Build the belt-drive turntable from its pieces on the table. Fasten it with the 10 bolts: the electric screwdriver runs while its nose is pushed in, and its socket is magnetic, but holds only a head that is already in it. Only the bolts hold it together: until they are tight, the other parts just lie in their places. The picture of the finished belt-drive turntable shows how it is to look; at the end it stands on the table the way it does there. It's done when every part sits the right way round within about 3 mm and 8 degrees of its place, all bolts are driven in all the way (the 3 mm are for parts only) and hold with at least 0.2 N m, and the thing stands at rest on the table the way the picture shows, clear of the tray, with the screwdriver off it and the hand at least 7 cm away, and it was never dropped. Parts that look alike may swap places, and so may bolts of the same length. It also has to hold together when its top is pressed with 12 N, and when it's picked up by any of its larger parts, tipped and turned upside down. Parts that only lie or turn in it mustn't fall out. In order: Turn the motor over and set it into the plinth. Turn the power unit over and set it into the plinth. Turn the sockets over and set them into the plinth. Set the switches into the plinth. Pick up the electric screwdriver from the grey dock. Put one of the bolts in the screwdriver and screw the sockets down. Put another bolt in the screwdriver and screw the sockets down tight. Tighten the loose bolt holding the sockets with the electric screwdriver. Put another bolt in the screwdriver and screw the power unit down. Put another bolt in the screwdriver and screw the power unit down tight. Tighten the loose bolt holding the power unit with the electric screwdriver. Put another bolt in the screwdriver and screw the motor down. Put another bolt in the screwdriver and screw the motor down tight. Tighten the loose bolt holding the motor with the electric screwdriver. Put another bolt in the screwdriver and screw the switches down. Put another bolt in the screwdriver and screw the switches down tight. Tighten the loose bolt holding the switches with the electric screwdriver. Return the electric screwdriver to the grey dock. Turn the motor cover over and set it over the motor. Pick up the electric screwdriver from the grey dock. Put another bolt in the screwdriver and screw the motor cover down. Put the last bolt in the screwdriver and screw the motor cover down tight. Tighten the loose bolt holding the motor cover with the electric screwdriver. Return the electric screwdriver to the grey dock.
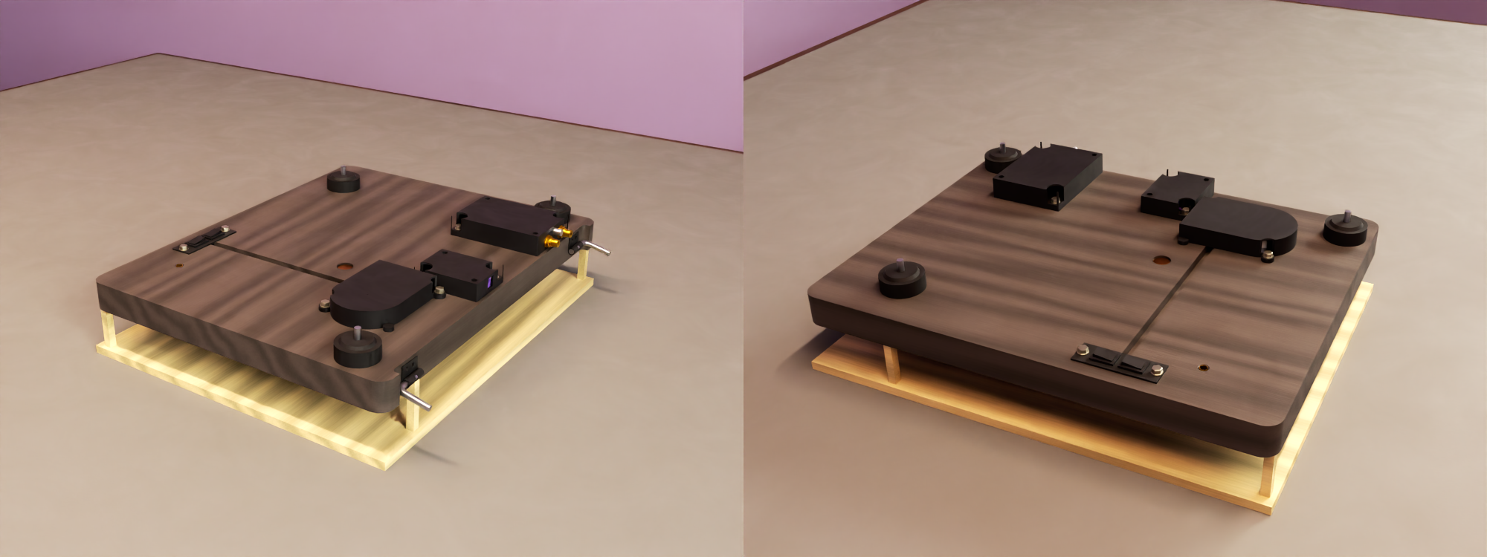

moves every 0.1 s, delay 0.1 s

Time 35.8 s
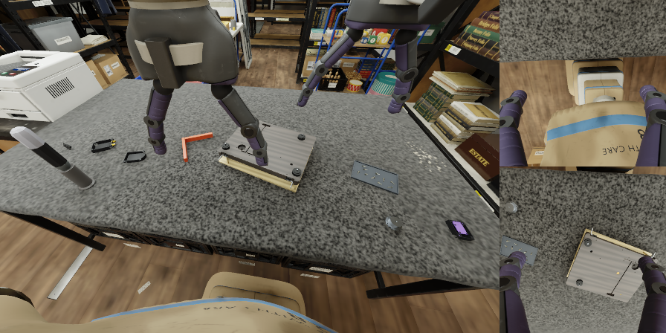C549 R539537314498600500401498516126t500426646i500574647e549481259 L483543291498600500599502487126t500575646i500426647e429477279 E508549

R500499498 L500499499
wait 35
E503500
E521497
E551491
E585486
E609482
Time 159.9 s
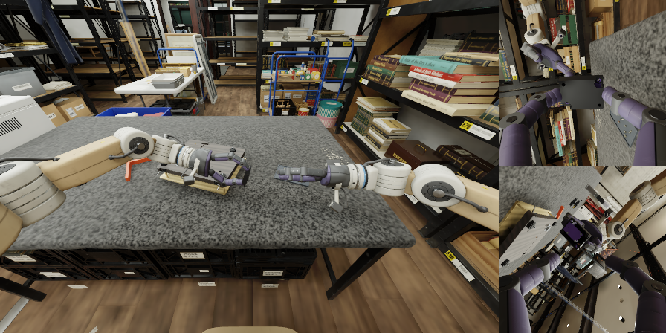C539 R519577332403512519479424439052t500465646i500534646e623562270 L493582340595524481476597503043t500530646i500470646e399554297 E500539

R514498495457509515500
R515498495458509515500
R517498494458509515500
R518499494458509515500e511499483
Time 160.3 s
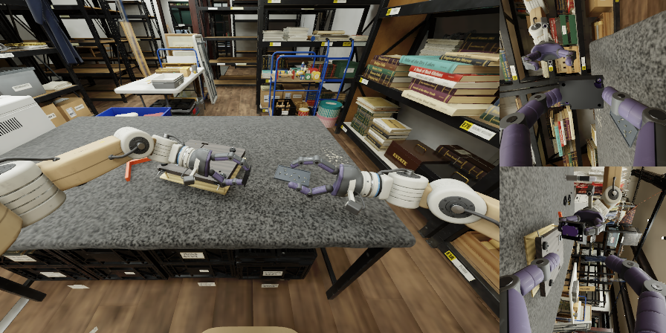C539 R526576330404504529498400508052t500465646i500534646e627565262 L493582340595524481476597503043t500530646i500470646e399554297 E500539

R518500495458509515500
R519500495458509516500
R519500494459509516500
R519502494460510517500
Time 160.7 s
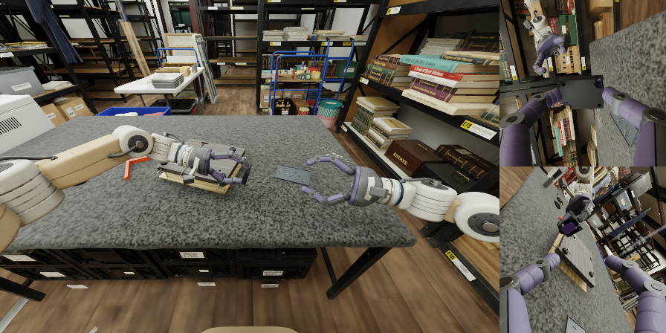C539 R535574327408503540525428564052t500465646i500534646e632563253 L493581340595524481476597503043t500530646i500470646e399554297 E500539

R519502494461510517500
R518502494464510515500
R515501494470508512500
R511500495479506509500
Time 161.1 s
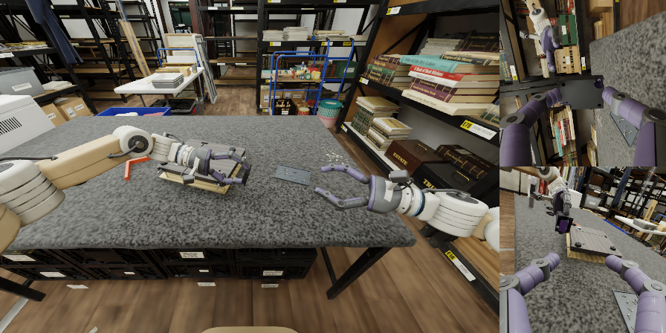C539 R543575325414508551549481585052t500465646i500534646e635558244 L493581340595524481476597503043t500530646i500470646e399554297 E500539

R506500497487504506500
R502499498494502503500
hold
R499499499500500500500
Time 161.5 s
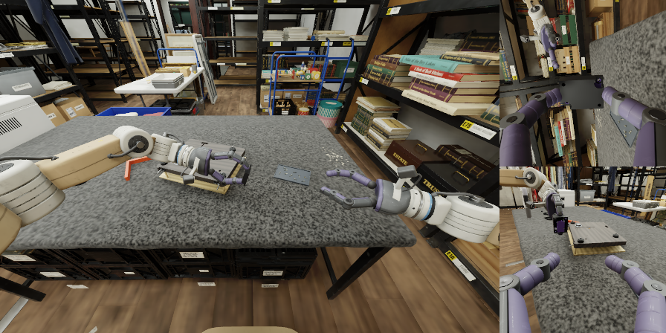C539 R546575324416510553554500584052t500465646i500534646e637555241 L493581340595524481476597503043t500530646i500470646e399554297 E500539

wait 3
R499498499 B501500500
B507502500
B516506500
B525509500
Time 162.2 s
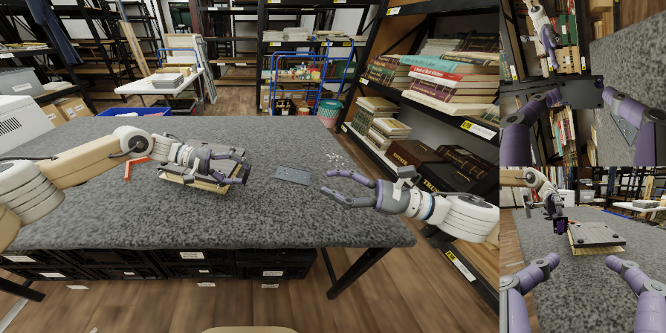C539 R546575325416510553554500584052t500465646i500534646e636555242 L493581340595524482476597503043t500530646i500470646e399554298 E500539

B532511501
B537512501
B540513500
B538513500
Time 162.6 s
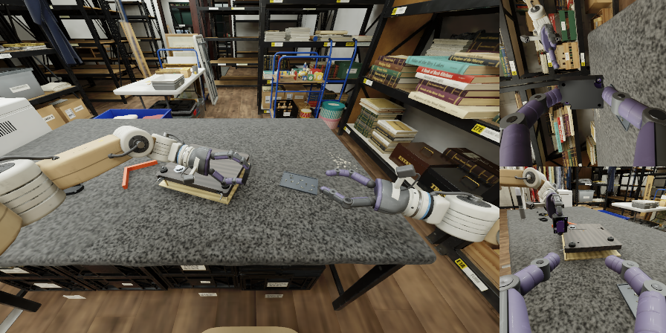C539 R546575325416510553554500584052t500465646i500534646e637556242 L493581340595524482476597503043t500530646i500470646e399554298 E500539

B535512501
B530510501
B523507500
B514504500
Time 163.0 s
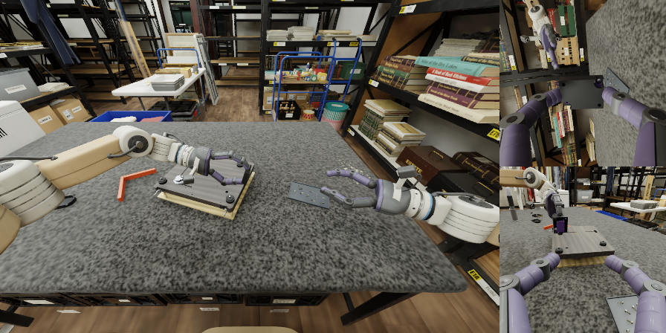C539 R546575324416510553554500584052t500465646i500534646e637555240 L493581340595524481476597503043t500530646i500470646e399554297 E500539

hold
hold
hold
hold
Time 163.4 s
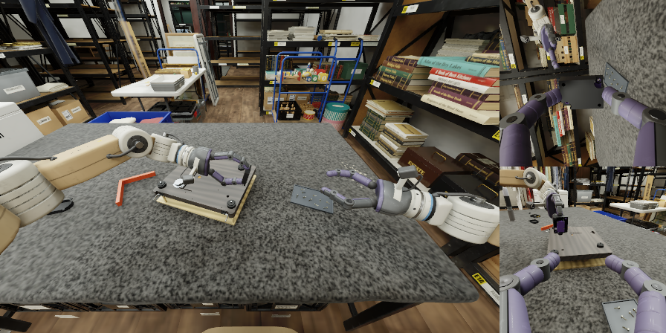C539 R546575324416510553554500584052t500465646i500534646e637555241 L493581340595524481476597503043t500530646i500470646e399554297 E500539

hold
hold
hold
hold
hold
